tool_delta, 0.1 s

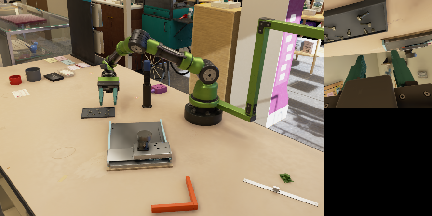R -228 592 1279, 7 53 -84, 100 0 8, 50. Camera 658, 1 44 90, 100 -2 0

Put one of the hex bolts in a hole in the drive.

R496495497500500500500
